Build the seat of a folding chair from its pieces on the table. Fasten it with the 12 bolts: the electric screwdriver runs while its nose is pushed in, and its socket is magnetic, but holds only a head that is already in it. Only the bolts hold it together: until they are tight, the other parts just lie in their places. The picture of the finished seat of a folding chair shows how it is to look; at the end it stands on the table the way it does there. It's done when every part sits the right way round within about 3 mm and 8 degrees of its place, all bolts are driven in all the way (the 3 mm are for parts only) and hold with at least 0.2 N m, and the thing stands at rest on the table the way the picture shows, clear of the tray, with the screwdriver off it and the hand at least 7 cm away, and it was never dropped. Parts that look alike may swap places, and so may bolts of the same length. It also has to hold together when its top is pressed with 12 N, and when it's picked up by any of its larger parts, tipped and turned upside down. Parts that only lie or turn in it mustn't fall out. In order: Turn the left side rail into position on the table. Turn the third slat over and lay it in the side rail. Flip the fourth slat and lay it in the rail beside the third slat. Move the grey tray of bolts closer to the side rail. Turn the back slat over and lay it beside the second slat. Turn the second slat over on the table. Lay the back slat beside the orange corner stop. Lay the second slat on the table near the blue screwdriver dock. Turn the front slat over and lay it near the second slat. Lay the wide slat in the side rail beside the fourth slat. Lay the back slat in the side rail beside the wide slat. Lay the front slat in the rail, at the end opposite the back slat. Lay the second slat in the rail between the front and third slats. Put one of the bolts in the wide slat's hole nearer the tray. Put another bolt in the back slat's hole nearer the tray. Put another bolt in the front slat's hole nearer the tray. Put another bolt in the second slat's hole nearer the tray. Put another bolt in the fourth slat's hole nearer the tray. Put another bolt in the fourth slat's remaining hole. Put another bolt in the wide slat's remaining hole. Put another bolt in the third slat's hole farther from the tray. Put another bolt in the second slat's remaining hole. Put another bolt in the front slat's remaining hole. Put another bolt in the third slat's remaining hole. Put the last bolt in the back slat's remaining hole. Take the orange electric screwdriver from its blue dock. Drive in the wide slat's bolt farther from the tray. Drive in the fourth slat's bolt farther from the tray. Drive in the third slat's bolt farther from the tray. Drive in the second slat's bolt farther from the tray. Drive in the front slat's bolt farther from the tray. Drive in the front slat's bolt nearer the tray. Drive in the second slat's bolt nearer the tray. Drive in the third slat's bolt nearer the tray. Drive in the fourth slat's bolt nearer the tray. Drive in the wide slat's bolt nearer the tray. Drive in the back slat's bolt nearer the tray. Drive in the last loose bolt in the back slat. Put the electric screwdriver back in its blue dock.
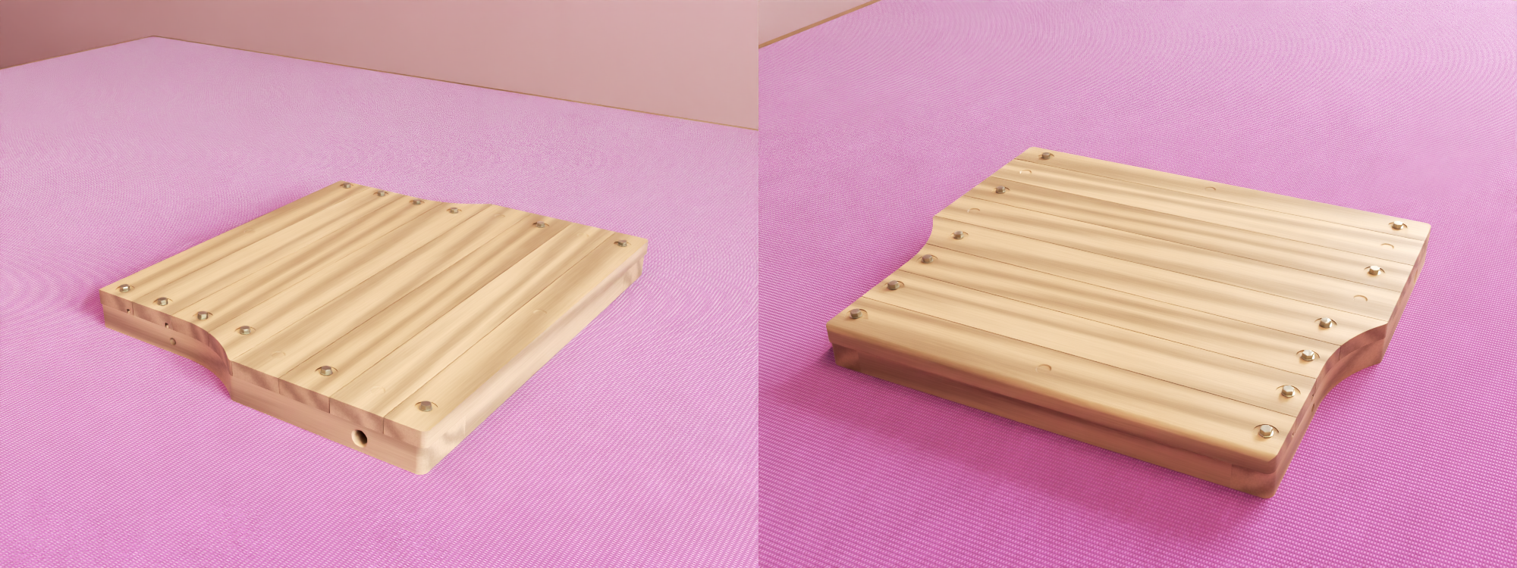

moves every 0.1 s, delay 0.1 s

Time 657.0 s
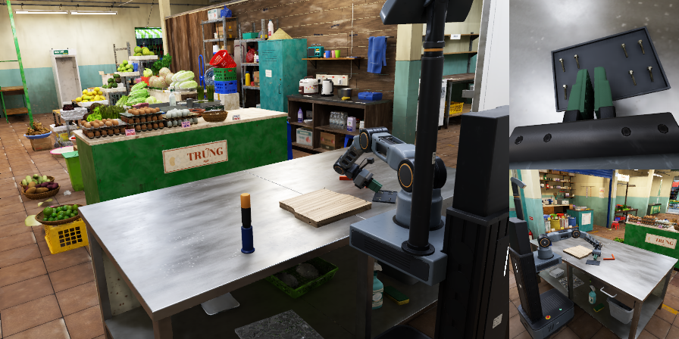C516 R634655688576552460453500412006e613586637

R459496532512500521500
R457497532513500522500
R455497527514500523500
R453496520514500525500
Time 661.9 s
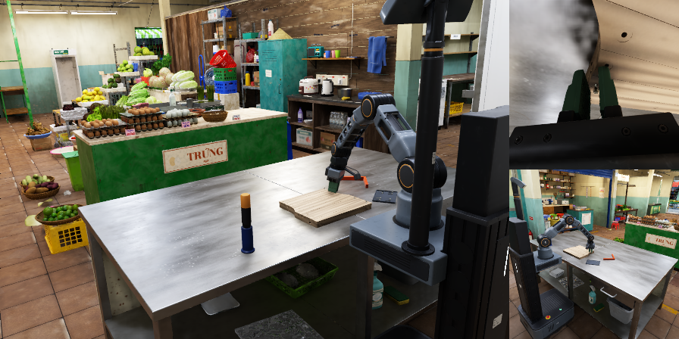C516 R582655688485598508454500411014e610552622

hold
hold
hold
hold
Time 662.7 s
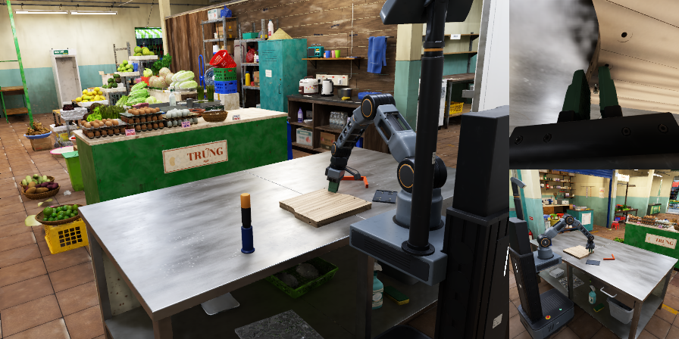C516 R582655688485598508454500411014e610552622

R502496501500503499512
R506490503499507498500
R511489505496514495500
R516495507494523492500
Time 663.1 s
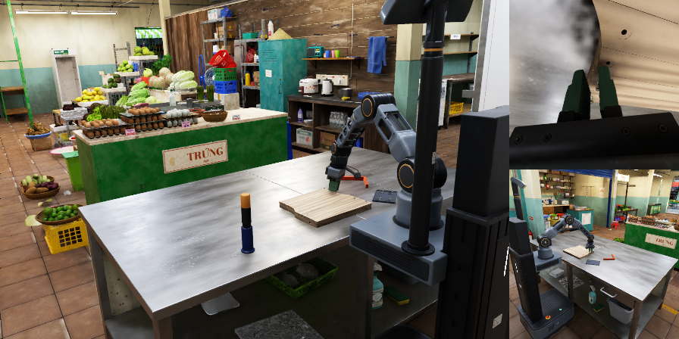C516 R583654688486599508449500414014e610551621

R520500509492528491500
R521501509491529492500
R521501509490529493500
R520502508489529494500
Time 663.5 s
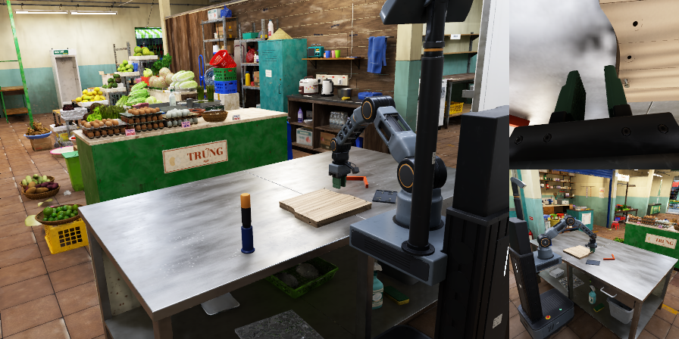C516 R591652692500600500421500439026e611555624

R521502507488529495500
R520501506488529496500
R519501505488529498500
R519501503488529500500
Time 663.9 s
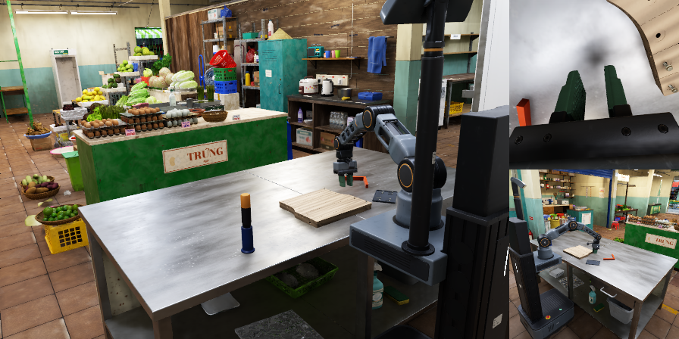C516 R600653695505598482402501479026e614565631

R519500501487529501500
R517500498487529502500
R516500496488528503500
R516500494489528505500
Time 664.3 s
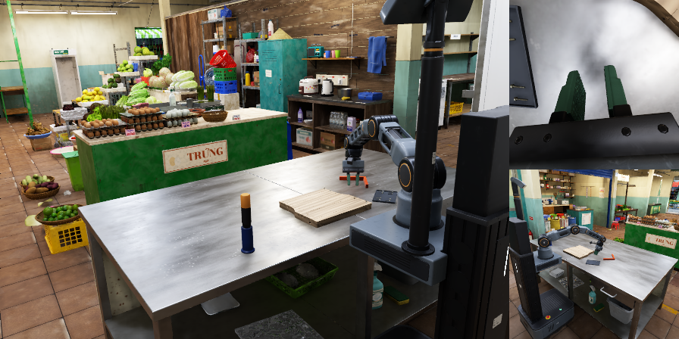C516 R608653696492593464403501523026e621575636

R516500492489529506500
R516501490489529507500
R516500488491529508500
R516499486492529509500
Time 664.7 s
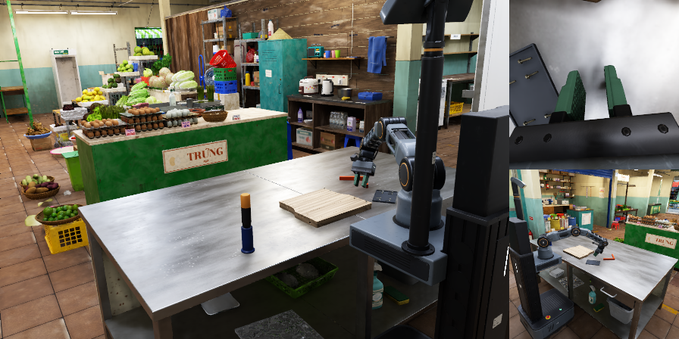C516 R615653692467584457421501562026e630576637

R515498485493529510500
R515499484494529511500
R516499483495529512500
R517499483496528512500
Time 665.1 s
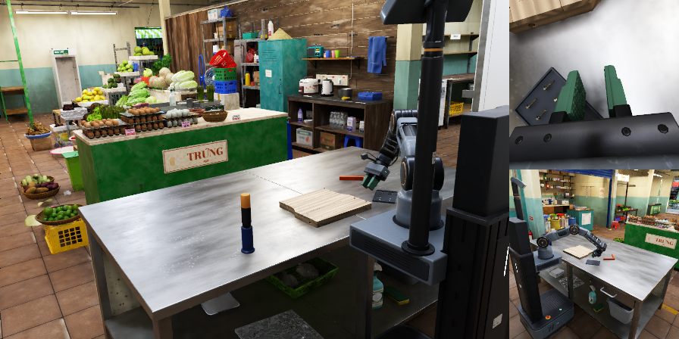C516 R621653686439573469455500589026e641568633

R518499484497529512500
R518500484499529512500
R517500484500528512500
R516499485501525511500
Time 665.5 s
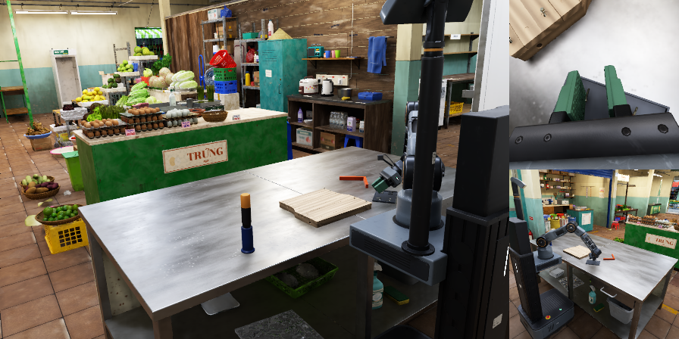C516 R629652679419559498498500600026e651560626

R513500488502520508500
R509503492502513505500
R504504496501506503500
R501503499500502501500
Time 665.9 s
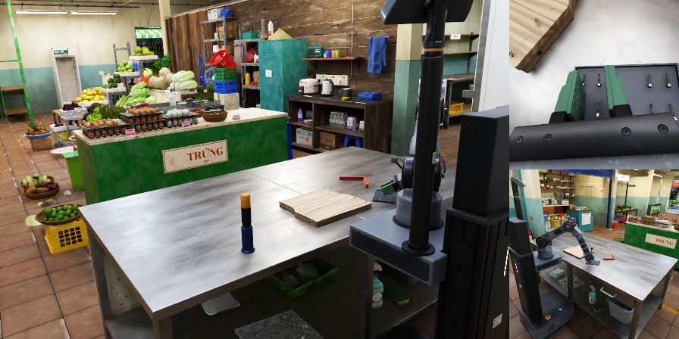C516 R634653674416548525528499596026e658557621

hold
R500500500
hold
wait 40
R497501501500500500486
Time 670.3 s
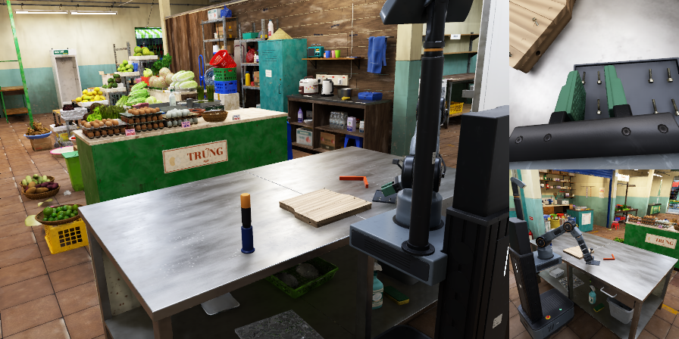C516 R635654674416547526529500596026e658557622

R491504505500501501500
R488507507500502501500
R491509505
R496509502
